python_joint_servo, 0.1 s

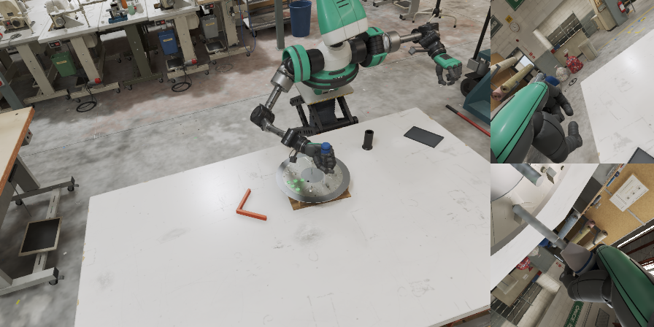R joints 44 47 -14 89 94 -35 -134, 725 -324 179, 99 -9 -8, 8 99 -13, 0, tips 35 64 102, 20 37 69, 5 36 68, -9 32 64, -21 30 62. L joints 134 90 -98 133 60 -61 50, 530 297 270, 42 0 -91, -91 1 -42, 2, tips 17 -34 106, 18 -60 108, 7 -43 74, -10 -40 66, -21 -39 59. Torso joints 151. Base. Camera 1561 -770 1064, -75 12 -66, 26 96 -13
right.servo_j([0.775, 0.827, -0.240, 1.545, 1.633, -0.610, -2.332])
right.gripper.move(0.000)
right.move_thumb(0.035, 0.064, 0.102)
right.move_index(0.020, 0.037, 0.069)
right.move_middle(0.005, 0.036, 0.068)
right.move_ring(-0.009, 0.032, 0.064)
right.move_little(-0.021, 0.030, 0.062)
left.servo_j([2.341, 1.574, -1.716, 2.316, 1.045, -1.066, 0.877])
left.gripper.move(0.002)
left.move_thumb(0.017, -0.034, 0.106)
left.move_index(0.018, -0.060, 0.108)
left.move_middle(0.007, -0.043, 0.074)
left.move_ring(-0.010, -0.040, 0.066)
left.move_little(-0.021, -0.039, 0.059)
torso.move(0.151)
base.move(0.000, 0.000, 0.000)

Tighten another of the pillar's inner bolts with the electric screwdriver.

right.servo_j([0.778, 0.822, -0.244, 1.536, 1.632, -0.612, -2.335])
right.move_thumb(0.034, 0.066, 0.102)
right.move_index(0.020, 0.043, 0.056)
right.move_middle(0.005, 0.043, 0.057)
right.move_ring(-0.010, 0.042, 0.055)
right.move_little(-0.021, 0.039, 0.049)
left.gripper.move(0.003)
left.move_index(0.018, -0.060, 0.107)
left.move_middle(0.007, -0.043, 0.075)
left.move_ring(-0.010, -0.041, 0.066)
